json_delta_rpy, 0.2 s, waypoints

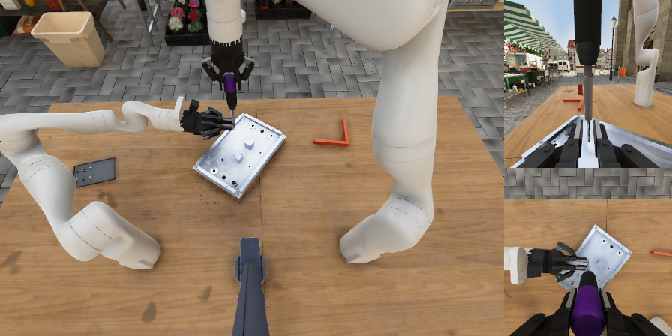R 444 45 327, 1 1 -100, 0 -100 -1, 31. L 447 71 149, -8 -99 -6, -100 8 0, 15. Camera -94 -2 808, 49 -1 -87, -2 -100 0

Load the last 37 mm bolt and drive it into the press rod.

{"right": {"position": {"x": -28.0, "y": -8.7, "z": -4.6}, "rotation": {"roll": -0.6, "pitch": 0.3, "yaw": -0.1}, "grip": 0.01}, "left": {"position": {"x": -7.7, "y": 105.1, "z": -9.3}, "rotation": {"roll": 12.8, "pitch": 12.4, "yaw": 3.4}, "grip": 0.08}}
